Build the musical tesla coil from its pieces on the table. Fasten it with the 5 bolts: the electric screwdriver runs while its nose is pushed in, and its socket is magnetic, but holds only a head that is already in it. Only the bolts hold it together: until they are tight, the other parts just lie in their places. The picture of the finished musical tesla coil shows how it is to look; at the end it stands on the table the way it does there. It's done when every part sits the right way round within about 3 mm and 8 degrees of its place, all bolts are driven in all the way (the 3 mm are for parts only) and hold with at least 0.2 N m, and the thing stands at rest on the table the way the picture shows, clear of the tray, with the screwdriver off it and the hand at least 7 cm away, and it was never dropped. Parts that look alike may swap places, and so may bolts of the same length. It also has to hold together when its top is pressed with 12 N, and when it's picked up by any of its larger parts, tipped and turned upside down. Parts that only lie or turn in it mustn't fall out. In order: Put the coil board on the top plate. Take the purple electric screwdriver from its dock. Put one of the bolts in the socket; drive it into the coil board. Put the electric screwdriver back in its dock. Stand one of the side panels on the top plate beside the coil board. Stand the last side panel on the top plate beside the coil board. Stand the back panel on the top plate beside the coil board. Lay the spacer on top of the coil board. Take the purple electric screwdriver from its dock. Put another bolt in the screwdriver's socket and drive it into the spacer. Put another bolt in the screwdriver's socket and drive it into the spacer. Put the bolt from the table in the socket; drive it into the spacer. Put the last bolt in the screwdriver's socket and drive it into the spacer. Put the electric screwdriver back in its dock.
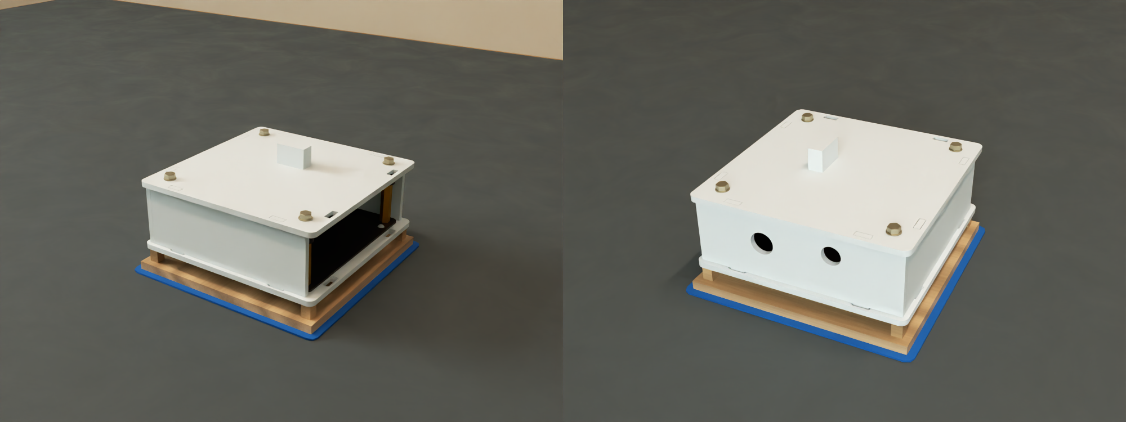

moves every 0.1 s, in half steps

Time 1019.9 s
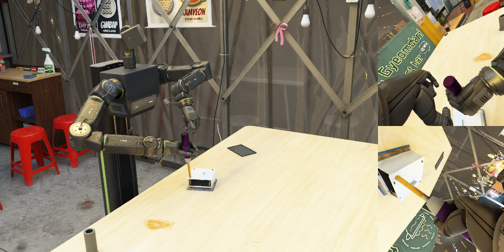C518 R503661656586525456547492588000t511540600i517539604m503537602r490538602l477539591e384631651 L498638665500600500456500590031t513491591i513431592m505463564r492466555l482467550e516590758

R473508468535502476500 L512462522m500500498
R473510468535502476500 L520466533
R476508471532502478500 L527472546
R481502477525502482500 L535478555
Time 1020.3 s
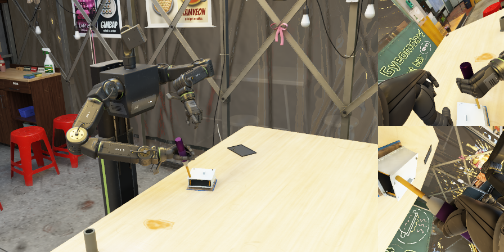C518 R499663651589522460545471585000t511540600i517539604m503537602r490538602l477539591e379638655 L501633670500600499456501590031t513491591i513431592m505463563r492466555l482467550e519587762

R486490485517502489500 L536484559
R493474496510502493500 L533488556
R496464501 L527492546
R497466503 L519494535
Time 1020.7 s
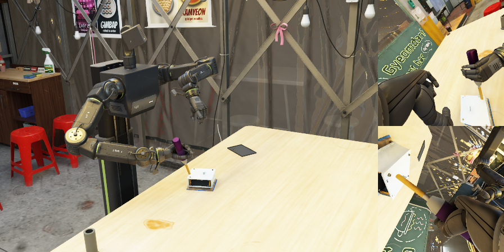C518 R498660650590520461544465582000t511540600i517539604m503537602r490538602l477539591e377639656 L506632677500600499456501590031t513491591i513431592m505463563r492466555l482467550e524586770

R499474501l501498499 L512498522
hold
hold
Rl501499500
hold
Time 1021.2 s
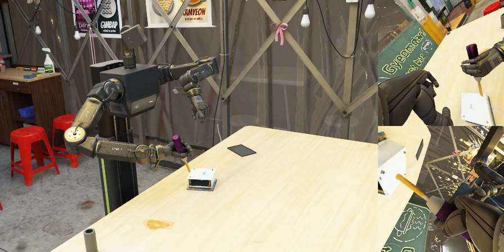C518 R498657650590520460544464582000t511540600i517539604m503537602r490538602l478538591e377638656 L508632680500600500457501590031t513491591i513431592m505463563r492466555l482467550e525586772

Rl500499500
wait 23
Ri498480487
hold
hold
Ri498481488
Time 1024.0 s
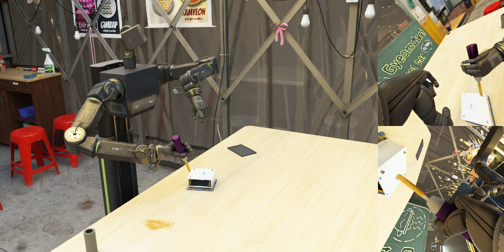C518 R498657650590520460544464582000t511541600i518539604m503537602r490538602l477538591e377638656 L508632680500600500456500590031t513491591i513431592m505463563r492466555l482467550e525586772

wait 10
Ri498481489
hold
hold
Ri498479488
Ri498479487
hold
hold
hold
hold
hold
hold
Ri498481489
Rl500498499
hold
Rt509526484i498479488
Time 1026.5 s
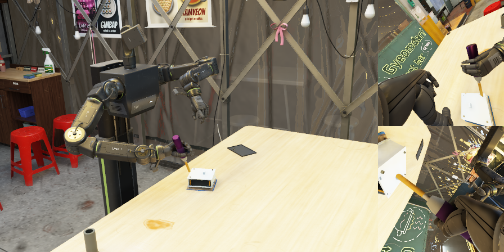C518 R498657650590520460544464582000t512541600i518540604m503537602r490538602l478538591e377638656 L508632680500600500456500590031t513491591i513431592m505463563r492466555l482467550e525586772

Ri498479487
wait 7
Rl499499500
hold
Ri498481489
hold
hold
Ri498480488
Ri498479487
Rl500498499
R497494503i498480488 L501500510t501495500i501504500
R497490503 L505508520500504500500t501489500i501510500e508500514
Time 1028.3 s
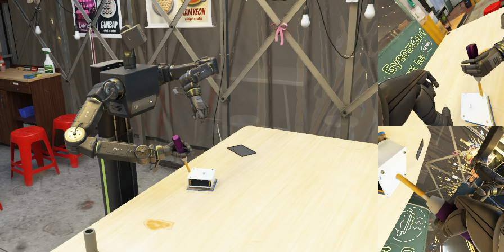C518 R498657650590520460544464582000t511541600i517538604m503537602r490538602l477539591e377638656 L508632680500600500456500590031t513490591i513431592m505463563r492466555l482467550e525586773

R498484504 L516520537500506500500t501488500i501511500
R500480508501500504500 L528536559500512500500t501490500i501511500
R502478514503500506500l499499500 L540550581500516500500i501505500
R506478521504500510500 L549560596500518500500t500502500i500502499
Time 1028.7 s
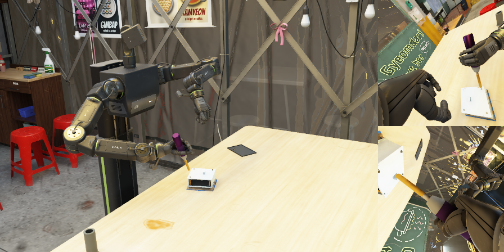C518 R498655650589521461545464582000t511541600i517539604m503537602r490538602l477538591e377636655 L512637687501600500461501592011t514477591i514444592m505463563r492466555l482467550e530589781

R508482529507502516500 L553564604500520500500t500498498i501509496m500500498r500500499l500500499e533538609
R510490537508504520500 L555566605501520501500t501487493i503518490m500500497r500500497l500500498
R513500543511506523500 L555566605501520501500t503479489i505521487
R515506549512508522500 L553566606501520501500t500502501i498493503m500500501r500500501l500500501
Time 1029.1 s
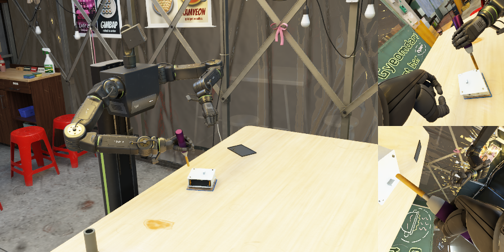C518 R500654655586531460549465580000t511541600i517539604m503537602r490538602l477539591e378633653 L521647703500600500472501596000t515468586i518458584m505463560r492466553l482467548e535595798

R518512552512510519500 L554568608500520500500t500507503i498487507
R521514554514514515500l500498499 L554570608500522500500i497488507e496530610
R522514553515518510500 L554572608500522500500t500504502
R522510553517520503500 L553570606500520500500
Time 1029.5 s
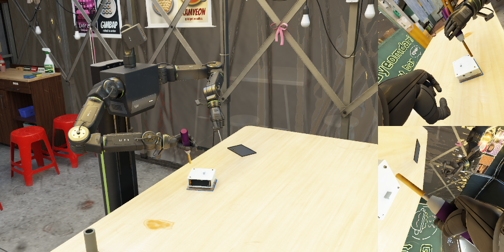C518 R503656662580541457558464573000t511541600i517539604m503537602r490538602l477538591e382638655 L530658719500600500483501599008t515475589i515446592m505463562r492466555l482467550e535600816

R521506552517520498500l499499500 L552570605500520500500
R520502547516520491500 L550570604501520501500
R517498544516518485500 L553568604500520500500
R514498542516516482500 L553568606500520500500
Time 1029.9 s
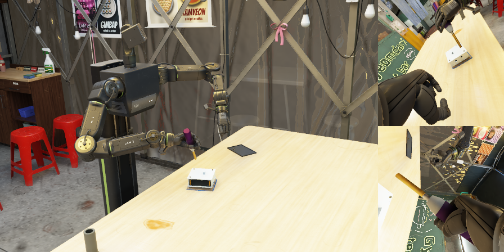C518 R507657670577543453563456563000t511541600i517539604m503537602r490538602l477539591e385653665 L538669736500600500494500600009t515476590i514446592m505463562r492466555l482467550e531605830

R511496539516512479500l500498499 L553568606501520499500
R510496537515510478500 L550568604501520499500
R509498536514508476500 L549568602501520499500
R505500534514508476500l499499500 L550566604500522500500
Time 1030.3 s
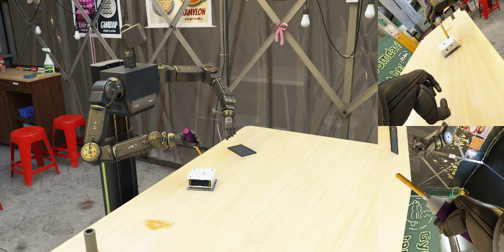C518 R509657676579537452561443556000t511541600i517539604m503537602r490538602l478538591e387664679 L547681752500600500505500600009t515476590i514446592m505463562r492466555l482467550e527609840

R503502530512506478500 L552564602500522500500
R501504527512504481500 L549562599500520500500
R501504521510502485500 L544554588500518497500
R501504516506502489500 L534542569500514497500
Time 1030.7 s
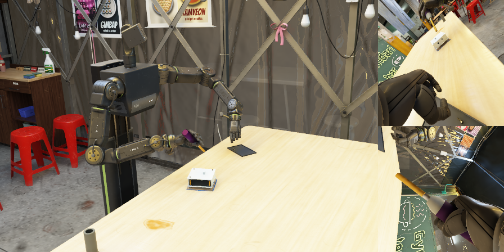C518 R510658680582531452555433550000t511541600i517539604m503537602r490538602l477539591e388671691 L555691768499600500516500599009t515476590i514446592m505463562r492466555l482467550e524614844

Rl500498499 L522528547
R498500504502500496500 L512516527e501502499
R497498503
Rl499499500
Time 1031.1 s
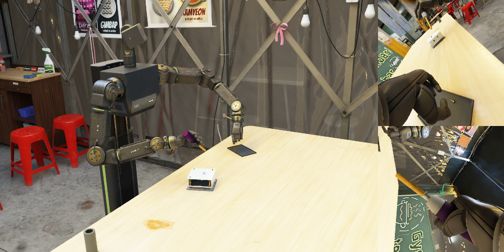C518 R511658681583529452553431549000t511541600i517539604m503537602r490538602l478539591e389672694 L558695774500600500520500598009t515476590i514446592m505463562r492466555l482467550e524615845

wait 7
Rl500498499
hold
hold
Rl499499500
hold
hold
hold
L497504500500502500500
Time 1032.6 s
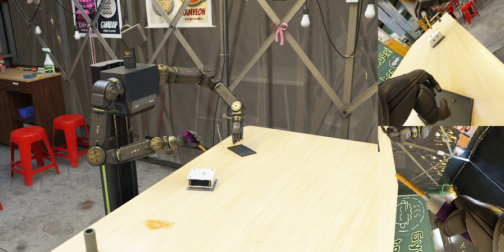C518 R511658682583529452553431549000t511541600i517539604m503537602r490538602l477539591e389673694 L558695774500600500520500598009t515476590i514446592m505463562r492466555l482467550e524615845

L497514500
L496526501
L494536500
L494538500
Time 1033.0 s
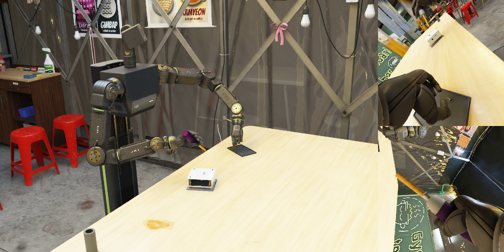C518 R511658682583529452553431549000t511541600i517539604m503537602r490538602l477539591e389673694 L558699774500600500521500598009t515476590i514446592m505463562r492466555l482467550e524616844

L496536498
L497526500
L499518499
hold
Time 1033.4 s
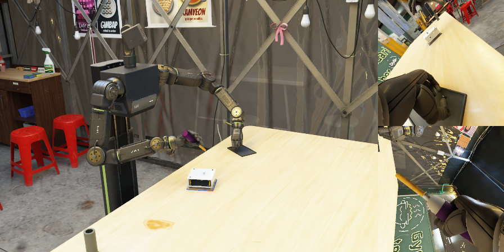C518 R511658682583529452553431549000t511541600i517539604m503537602r490538602l477539591e389672694 L558704774500600500521500598009t515476590i514446592m505463562r492466555l482467550e524619842

hold
hold
Rl500498499
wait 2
Rl499499500
L497500500
L496504501
L497506503
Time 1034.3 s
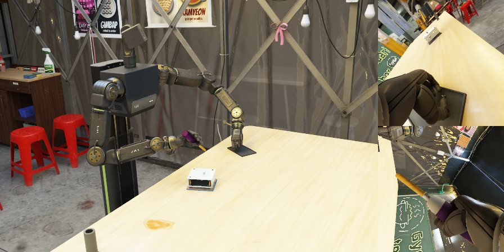C518 R511658682583529452553431549000t511541600i517539604m503537602r490538602l477539591e389673694 L558704774500600500521500598009t515476590i514446592m505463562r492466555l482467550e524620842

L497506503
L497498500
Li500499500
L497496500
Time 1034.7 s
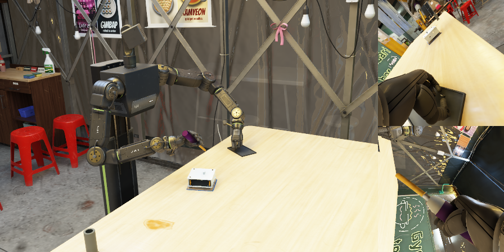C518 R511658682583529452553431549000t511541600i517539604m503537602r490538602l477539591e389672694 L558705774500600500521500598009t515476590i515446591m505463562r492466555l482467550e524620842

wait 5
L497500500t500499500i500501500
hold
Lt500496499i500504499m500500499r500500499l500500499
Lt500496499m500500497r500500497l500500498
L499500501
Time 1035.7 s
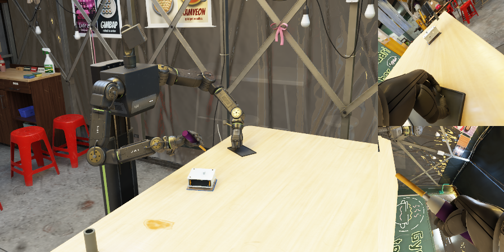C518 R511658682583529452553431549000t511541600i517539604m503537602r490538602l477539591e389673694 L558705774500600500521500598005t515473590i515448591m505463561r492466554l482467549e524620842

Lt500498499i500502499m500500497l501500498
L497500500t500498499i500502499m500500497r500500498l501500498
L497500500r500500498
Lt500503502i500498502m500501500r499500500
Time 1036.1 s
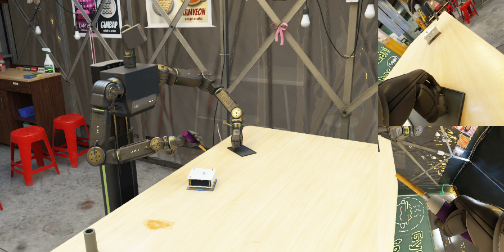C518 R511658682583529452553431549000t511541600i517539604m503537602r490538602l477539591e389672694 L558705774500600500521500598001t515470588i515450590m505463557r492466551l483467547e524620842

Lt500503502m500500505r499499503l500500503
Ll500500504
hold
Li499498501r500500502
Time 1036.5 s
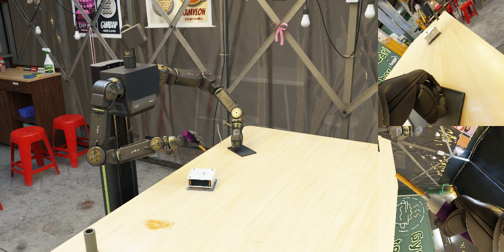C518 R511658682583529452553431549000t511541600i517539604m503537602r490538602l477539591e389672694 L558705774500600500521500598004t515473590i515449591m506464561r491466554l482467549e524620842

Lt500498500i500500501
Li500501500
Lt500495498i500504498m500500498r500500498l500500498
Lm500500497
hold
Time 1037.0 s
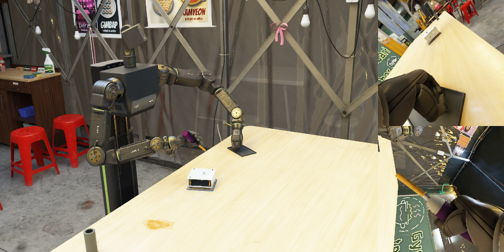C518 R511658682583529452553431549000t511541600i517539604m503537602r490538602l477539591e389673694 L558705774500600500521500598000t515469589i515451590m506463560r491466554l482467549e524620842

Li500502500m500500497r500500498l501500498
Lt500503502i500498502m500500502r500500502l500500501
L497498500m500500502r500500502
Lr500500502
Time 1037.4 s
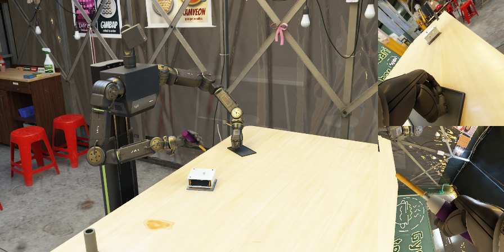C518 R511658682583529452553431549000t511541600i517539604m503537602r490538602l477539591e389672694 L558705774500600500521500598001t515471590i516451591m506463560r491466555l482467549e524620842

Li499498502m500500502r500500501l500500501
hold
Li499498501
Rl500498499 Lt500499500i500500501
Lt500498499i500502499
Lt500495498i501505498m500500498r500500498l501500498
Rl499499500 Li501505497m500500497
Lr500500497
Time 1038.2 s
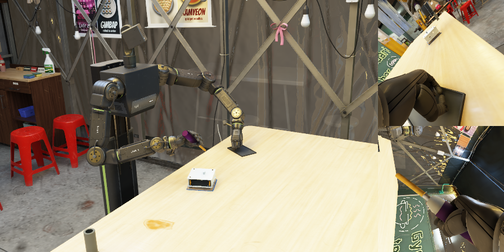C518 R511658682583529452553431549000t511541600i517539604m503537602r490538602l478538590e389673694 L558705774500600500521500598000t515468589i516453591m506464560r492466554l482467549e524620842

L499500501t500502501i500498501m500500502r500500502l500500501
Lm500500502r500500502
Li499497502
Lt500501501i499497502m499500501l500500501
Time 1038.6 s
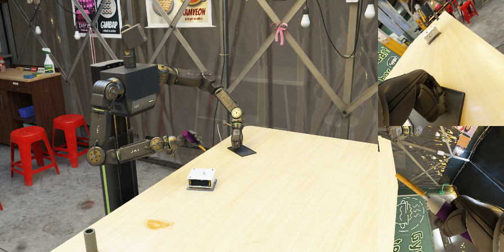C518 R511658682583529452553431549000t511541600i517539604m503537602r490538602l477539591e389672694 L558705774500600500521500598000t515469590i515453591m505464562r492466555l482467550e524620842

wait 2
Lt500499500i500499501
Lt500495500i501504500
hold
Lt500495500i501505500
L497502500t500499499i500501499
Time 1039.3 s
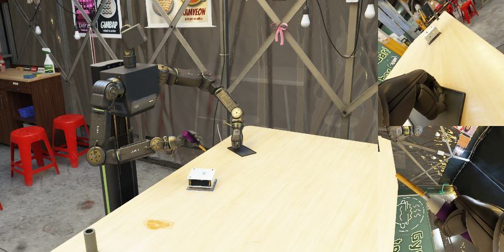C518 R511658682583529452553431549000t511541600i517539604m503537602r490538602l477539591e389672694 L558705774500600500521500598000t515466591i516455592m505464562r492466555l482467550e524620842

Lt500497497i500503497m500500498r500500498l500500499
L497500500i500504497m501500497l501500498
Lt501495497r500500497
Lm500500497l501500498
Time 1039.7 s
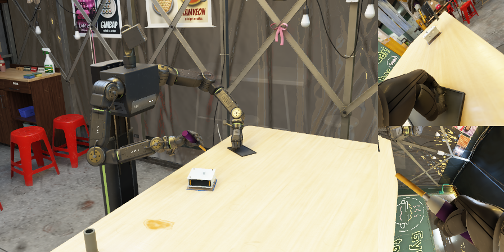C518 R511658682583529452553431549000t511541600i517539604m503537602r490538602l477539591e389673694 L558705774500600500521500598000t514467590i516455591m506464559r492466553l482467548e524620842

Lm500500497r500500498l500500498
Lr500500498l500500498
Lm500500497r500500498l500500498
Lr500500498
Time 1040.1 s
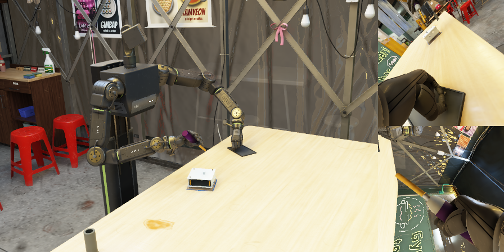C518 R511658682583529452553431549000t511541600i517539604m503537602r490538602l477539591e389673694 L558705774500600500521500598000t514467591i516455591m505464556r492466551l482467546e524620842

Lm500499498r500499498l500499498e486528508
L497498500
L497494503
L497488503r500499499l500499499
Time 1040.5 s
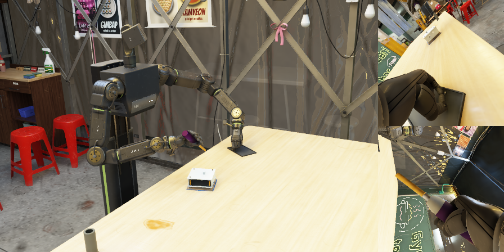C518 R511658682583529452553431549000t511541600i517539604m503537602r490538602l477539591e389672694 L558705774500600500521500598000t515466590i516455591m506463554r492465549l482466544e523623843

L497478500
L497470500
L499470499
L499476499
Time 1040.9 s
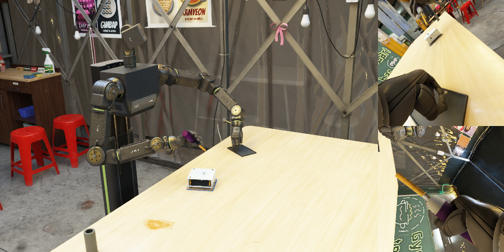C518 R511658682583529452553431549000t511541600i517539604m503537602r490538602l477539591e389672694 L558701774500600500521500598000t515466590i516455592m506463554r492465548l482465544e522622844

L499484499
hold
hold
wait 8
L497500500
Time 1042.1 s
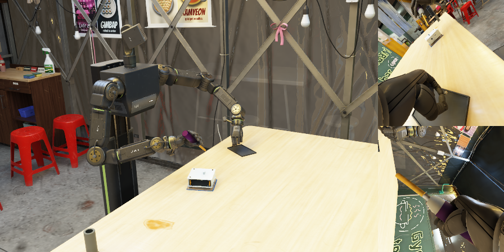C518 R511658682583529452553431549000t511541600i517539604m503537602r490538602l477539591e389672694 L558699774500600500521500598000t515466590i516455592m506463554r492465548l482465544e522621845

L497504500
L497512500
L496518501
Rt510526484 L497522500
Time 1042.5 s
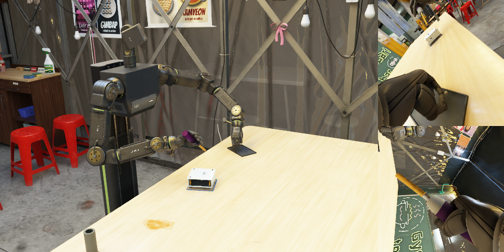C518 R511658682583529452553431549000t511541600i517539604m503537602r490538602l477539591e389672694 L558701774500600500521500598000t515466590i516455592m506463554r492465548l482465544e522622844

L497520500
L500514500
Lt500496498
hold
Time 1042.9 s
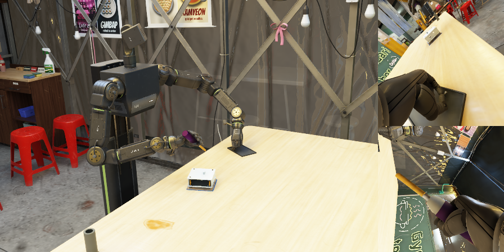C518 R511658682583529452553431549000t511541600i517539604m503537602r490538602l477539591e389672694 L558704774500600500521500598000t514466590i516455592m506463554r492465548l482465544e522623843

L497500500
hold
hold
hold
Lt500498499i500502499
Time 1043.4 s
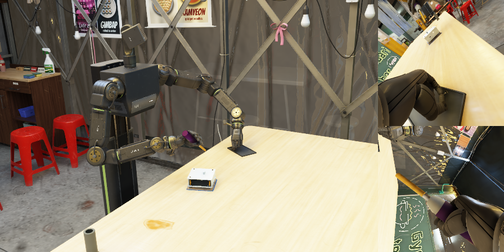C518 R511658682583529452553431549000t511541600i517539604m503537602r490538602l477539591e389672694 L558704774500600500521500598000t514466590i516455592m506463554r492465548l482465544e522623843

Lt500499500i500501500
Lt500501500i500499500
Lt500502500i500498500
Lt500503500i500497500
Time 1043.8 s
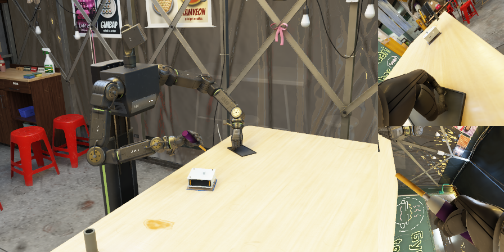C518 R511658682583529452553431549000t511541600i517539604m503537602r490538602l477539591e389672694 L558704774500600500521500598000t514467590i516454592m506463554r492465548l482465544e522623843

Lt500508500i499492500m500501503r500500502l500501502
Lm500500505r500500503l500502503
Lm500500505r500501503l500501502
Lm500500505r500500502l501502503
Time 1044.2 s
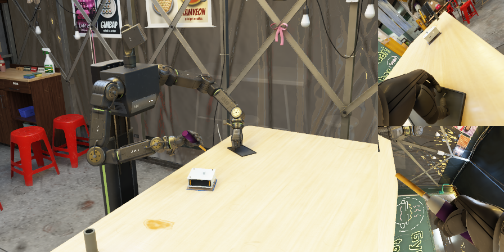C518 R511658682583529452553431549000t511541600i517539604m503537602r490538602l477539591e389672694 L558704774500600500521500598007t514474590i515447592m506463559r492465551l482467546e522623843

Li500499500r500500502
Lr500500502l501501502
Lm500500501l500500501
Lr500500502l500500501
hold
hold
Lr500501501l500499501
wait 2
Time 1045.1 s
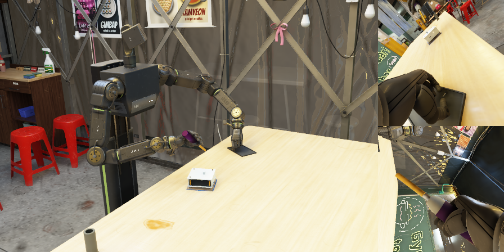C518 R511658682583529452553431549000t511541600i517539604m503537602r490538602l477539591e389672694 L558704774500600500521500598007t514475590i515446592m506464562r492466555l482467550e522623843

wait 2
L497494500
L497490500
L496484498500496500500
L493478496499490501500
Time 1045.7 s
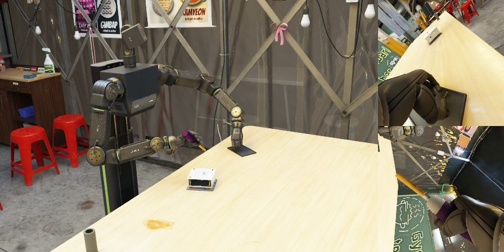C518 R511658682583529452553431549000t511541600i517539604m503537602r490538602l477539591e389672694 L558703774500600500520500598007t514475590i515446592m506464562r492466555l482467550e522623844

L490474493500480503500
L489470494500470503500
L493466496500462500500
L499466501500460500500
